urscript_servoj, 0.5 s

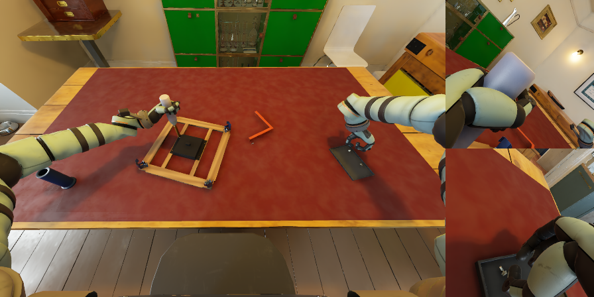R joints 90 61 -121 56 -114 98 -69, 507 -543 26, -5 -5 -100, -62 -78 7, 2, tips 15 29 91, 15 50 91, 5 37 62. L joints 62 64 -73 84 15 50 123, 563 142 183, -24 -97 6, -97 24 -5, 0, tips 30 -55 85, 16 -29 61, 4 -28 60. Torso joints 195. Base. Head 0 46. Camera 168 -1 542, 55 0 -84, 0 -100 0
servoj([1.5667, 1.0734, -2.1205, 0.9839, -1.9815, 1.7115, -1.2096]) # right
rq_move(249) # right
set_thumb([0.015, 0.029, 0.091]) # right
set_index([0.015, 0.050, 0.091]) # right
set_middle([0.005, 0.037, 0.062]) # right
servoj([1.0850, 1.1141, -1.2728, 1.4583, 0.2560, 0.8673, 2.1431]) # left
rq_move(255) # left
set_thumb([0.030, -0.055, 0.085]) # left
set_index([0.016, -0.029, 0.061]) # left
set_middle([0.004, -0.028, 0.060]) # left
set_torso([0.195])
set_base([0.000, 0.000, 0.0000])
set_head([-0.0019, 0.8023])

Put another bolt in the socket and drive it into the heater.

servoj([1.5679, 1.0758, -2.1207, 0.9882, -1.9823, 1.7108, -1.2073]) # right
rq_move(248) # right
set_thumb([0.015, 0.030, 0.090]) # right
servoj([1.0853, 1.1214, -1.2703, 1.4654, 0.2568, 0.8677, 2.1435]) # left
set_thumb([0.029, -0.060, 0.082]) # left
set_index([0.018, -0.037, 0.045]) # left
set_middle([0.005, -0.038, 0.047]) # left
set_base([0.000, 0.000, -0.0003])
set_head([-0.0044, 0.8019])
